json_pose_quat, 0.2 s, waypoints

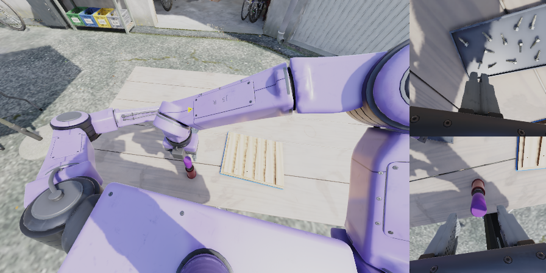R 285 125 1010, 0 0 -100, 7 -100 0, 60. L 455 203 807, -10 -12 -99, 75 -66 0, 4. Base. Camera 116 15 1468, 49 11 -86, 22 -97 0
{"right": {"position": [0.285, 0.125, 1.010], "rotation": [0.001, 0.999, 0.036, -0.002], "gripper": 0.060}, "left": {"position": [0.455, 0.203, 0.807], "rotation": [0.033, 0.908, 0.411, -0.072], "gripper": 0.004}, "base": [0.000, 0.000, 0.000]}

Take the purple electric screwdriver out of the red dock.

{"right": {"position": [0.285, 0.125, 1.006]}, "left": {"position": [0.455, 0.203, 0.801], "rotation": [0.032, 0.913, 0.401, -0.072], "gripper": 0.007}}
